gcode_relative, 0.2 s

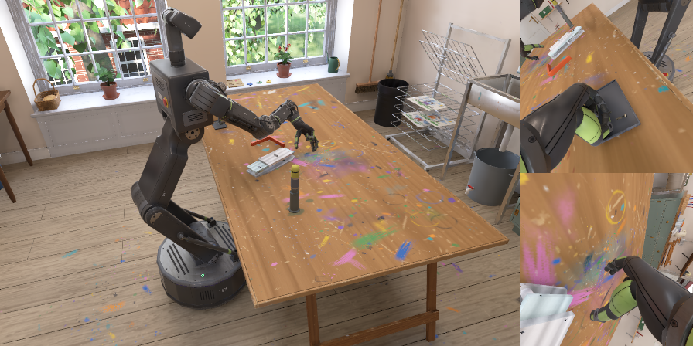R 557 -185 60, -39 -62 -68, 92 -23 -31, 86, tips 15 -4 124, 24 97 125, 7 98 125, -10 40 66, -21 39 59. L 363 431 -3, -14 2 -99, 16 99 0, 0, tips 17 -40 105, 19 -54 106, 7 -43 67, -10 -41 59, -21 -40 54. Base. Camera -438 -1492 980, 41 73 -55, 86 -50 -3

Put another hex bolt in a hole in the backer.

T1 G91 G1 X0.0 Y0.0 Z0.0 A0.0 B0.0 C0.0 S86.5
T2 G91 G1 X-0.1 Y-0.6 Z1.3
T2 M100 (thumb) 0.2 -1.0 0.0
